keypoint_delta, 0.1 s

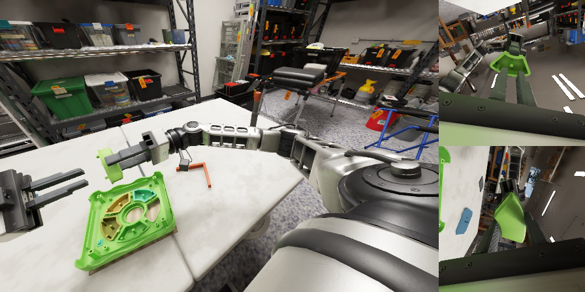R -241 243 243, -79 0 -62, 31 -87 -39, 43. L -299 245 200, 79 1 61, -53 -50 69, 17. Base. Head -38 38. Camera 493, 0 61 79, 100 0 0

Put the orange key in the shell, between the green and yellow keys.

R500500500504489495497511505 L521500515500500500499500500 B500500500 E501500
